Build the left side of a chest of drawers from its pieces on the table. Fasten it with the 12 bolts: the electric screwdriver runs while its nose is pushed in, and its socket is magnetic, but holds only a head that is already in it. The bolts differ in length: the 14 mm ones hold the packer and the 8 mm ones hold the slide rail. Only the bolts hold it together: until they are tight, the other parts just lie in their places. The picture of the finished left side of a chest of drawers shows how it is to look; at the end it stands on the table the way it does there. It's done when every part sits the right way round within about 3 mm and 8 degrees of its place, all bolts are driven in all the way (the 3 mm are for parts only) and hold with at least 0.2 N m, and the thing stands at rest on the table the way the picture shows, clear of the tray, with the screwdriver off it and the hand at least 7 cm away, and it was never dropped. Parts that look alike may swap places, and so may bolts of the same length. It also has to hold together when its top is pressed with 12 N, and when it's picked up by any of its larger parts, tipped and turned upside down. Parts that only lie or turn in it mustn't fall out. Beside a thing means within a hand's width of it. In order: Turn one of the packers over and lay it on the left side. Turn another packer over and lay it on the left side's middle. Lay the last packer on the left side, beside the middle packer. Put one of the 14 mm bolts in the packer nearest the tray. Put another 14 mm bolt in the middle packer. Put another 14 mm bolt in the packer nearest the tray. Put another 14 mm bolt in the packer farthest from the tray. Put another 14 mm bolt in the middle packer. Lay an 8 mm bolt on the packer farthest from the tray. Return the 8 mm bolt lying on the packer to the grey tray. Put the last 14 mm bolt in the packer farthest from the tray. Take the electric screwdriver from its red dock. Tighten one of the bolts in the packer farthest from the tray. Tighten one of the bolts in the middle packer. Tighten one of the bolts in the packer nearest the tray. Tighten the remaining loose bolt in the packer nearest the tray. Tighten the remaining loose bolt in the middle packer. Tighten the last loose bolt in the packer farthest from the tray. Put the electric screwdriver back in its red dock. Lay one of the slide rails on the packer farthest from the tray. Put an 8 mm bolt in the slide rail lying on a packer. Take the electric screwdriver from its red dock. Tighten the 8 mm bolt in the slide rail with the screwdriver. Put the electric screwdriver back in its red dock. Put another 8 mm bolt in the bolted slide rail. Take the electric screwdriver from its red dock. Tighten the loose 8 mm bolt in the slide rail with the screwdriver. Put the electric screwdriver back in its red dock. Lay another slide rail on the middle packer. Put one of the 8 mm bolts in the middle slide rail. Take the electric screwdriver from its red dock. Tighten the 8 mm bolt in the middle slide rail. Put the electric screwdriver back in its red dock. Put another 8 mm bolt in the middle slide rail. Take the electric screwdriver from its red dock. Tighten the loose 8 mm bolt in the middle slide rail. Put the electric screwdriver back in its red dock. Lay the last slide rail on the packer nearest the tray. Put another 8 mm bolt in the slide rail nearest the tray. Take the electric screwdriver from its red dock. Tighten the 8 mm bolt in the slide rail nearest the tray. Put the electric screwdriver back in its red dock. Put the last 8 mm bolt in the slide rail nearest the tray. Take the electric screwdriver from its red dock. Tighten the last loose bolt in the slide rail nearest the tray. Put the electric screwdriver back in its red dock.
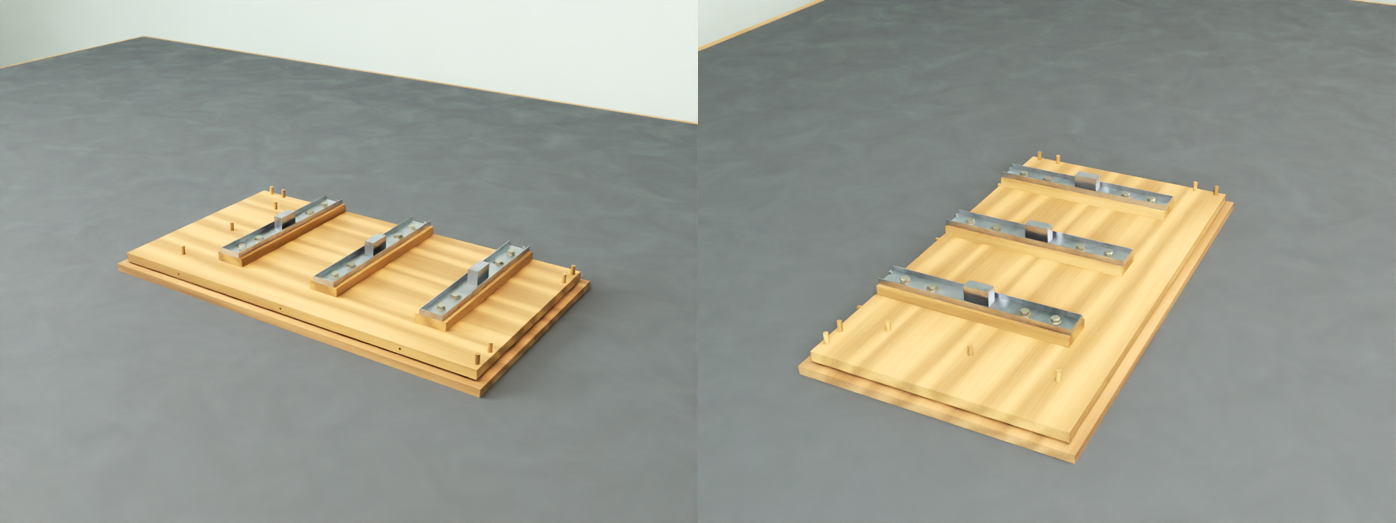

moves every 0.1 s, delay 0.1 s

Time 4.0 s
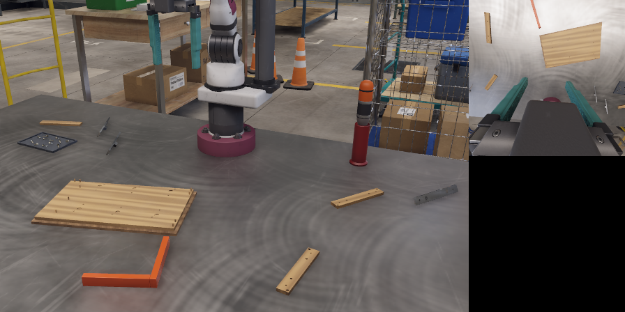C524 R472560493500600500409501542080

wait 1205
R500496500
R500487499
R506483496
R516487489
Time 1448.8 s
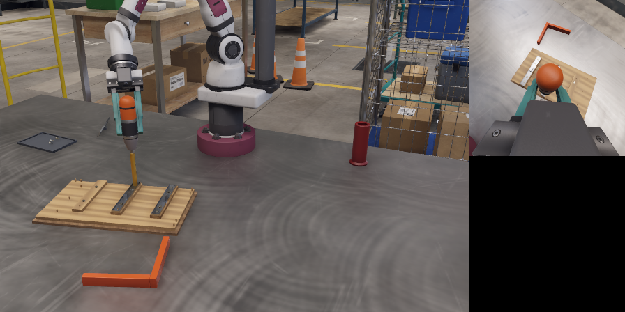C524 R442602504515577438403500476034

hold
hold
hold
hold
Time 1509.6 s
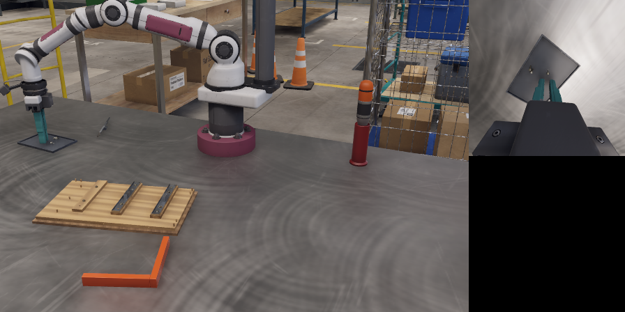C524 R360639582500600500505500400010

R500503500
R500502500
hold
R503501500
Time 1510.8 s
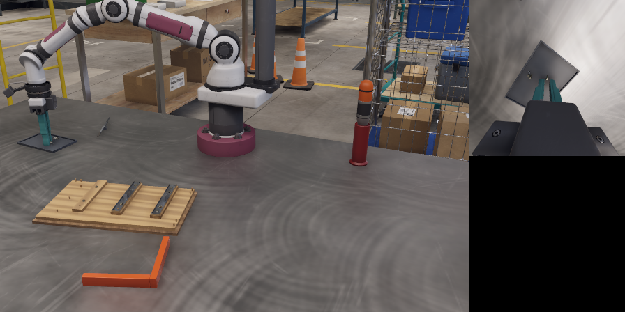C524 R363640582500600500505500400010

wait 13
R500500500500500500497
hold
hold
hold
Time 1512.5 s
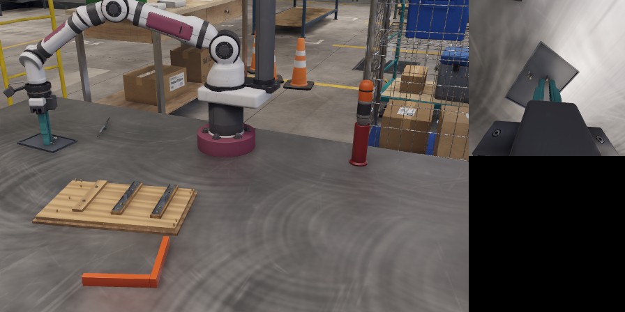C524 R363640582500600500505500400005

R500500500500500500497
hold
hold
R500500500500500500507
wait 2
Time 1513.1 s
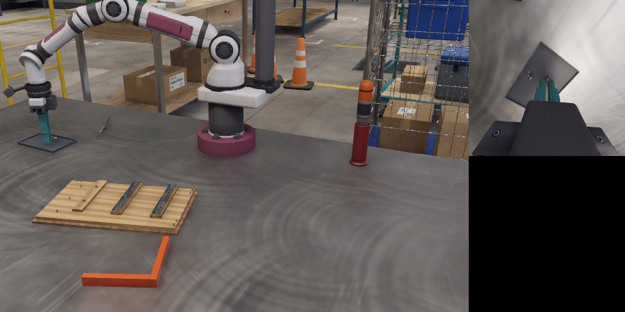C524 R363640582500600500505500400005

hold
hold
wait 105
R500498500500500500504
R500490500
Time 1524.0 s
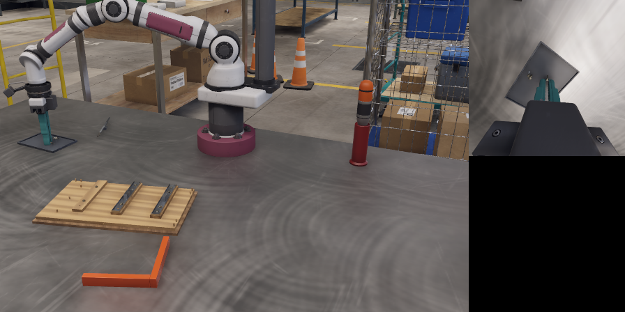C524 R363639582500600500505500400005

R502480498499498500500
R507471490498492497500
R514468481497486494500
R524472470495480491500
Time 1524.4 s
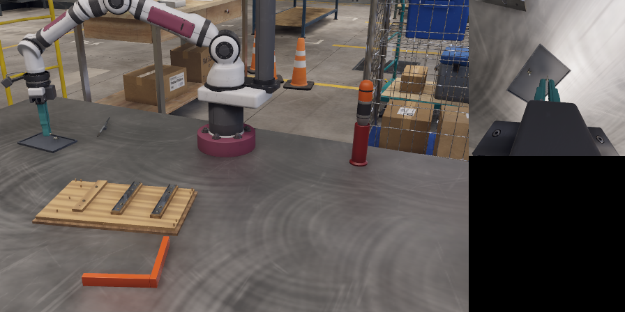C524 R367627577504600498520497402005

R531479461492475489500
R533486457490471488500
R533490456488469488500
R534494455485468489500
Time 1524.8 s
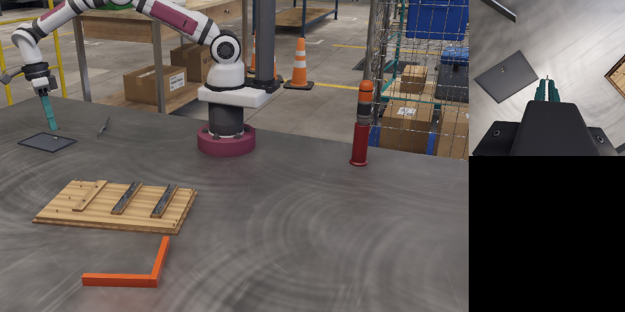C524 R381621559523597489557478421005

R535497455483467489500
R535497454480466489500
R535496453478466490500
R534496453475466491500
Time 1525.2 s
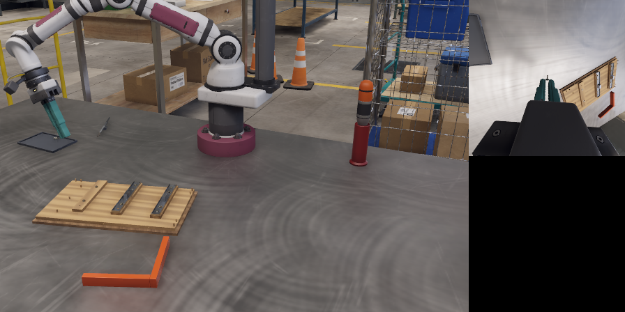C524 R395619539544588479581452468005

R535497453473467492500
R534496454471469493500
R534495454469470493500
R534495455468472494500
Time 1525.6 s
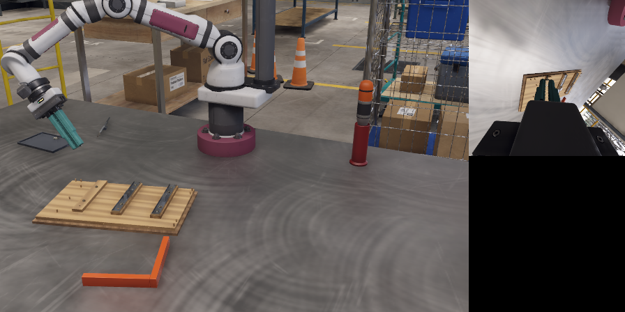C524 R410618519563572470577444529005

R534495456467475495500
R533496455467478496500
R533497454467480497500
R534499456467483498500
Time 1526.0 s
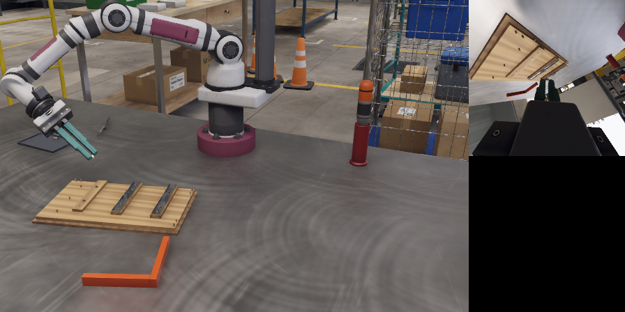C524 R422616502576555465560462570005

R535502458468486498500
R533508458470488498500
R529514459473490499500
R522522468479493500500
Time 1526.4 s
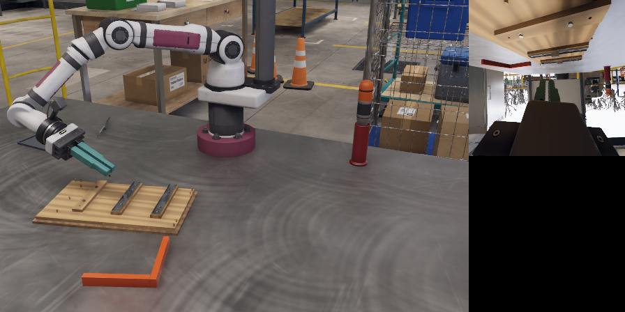C524 R437620483585535461542499591005

R513527479485496500500
R505523490492499500500
R501516497
R499510499
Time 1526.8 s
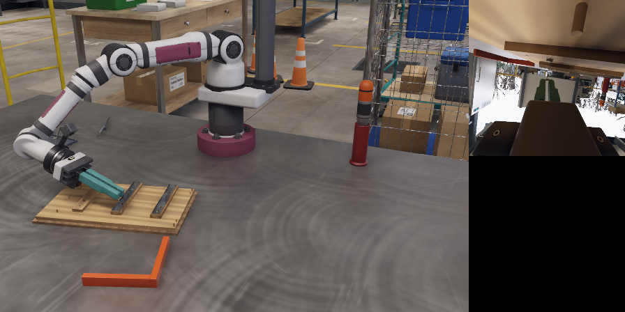C524 R440629479586531459540508591005

R499506499
R499503499
hold
hold
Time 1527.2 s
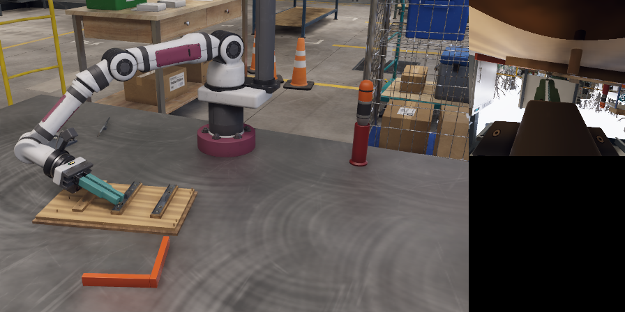C524 R439630479586531459540508591005

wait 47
R500501500
R500502500
hold
R499501500
R499501500
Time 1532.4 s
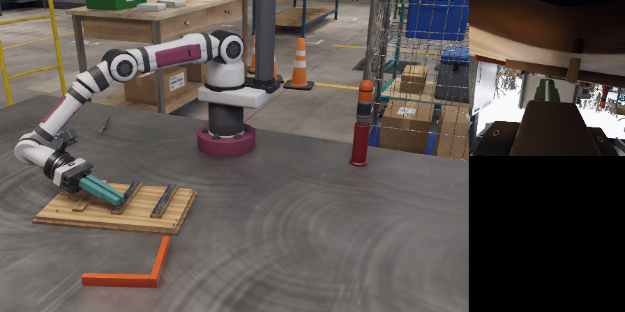C524 R439630479586531459540508591005

hold
R500501499
R500502499
R500502500
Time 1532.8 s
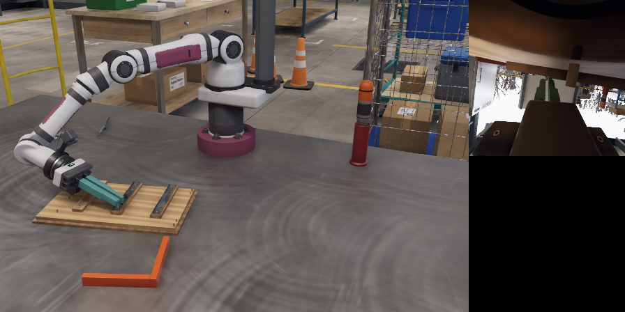C524 R439631478586531459540508591005

R500502501
R500502501
R500502500
R500502500
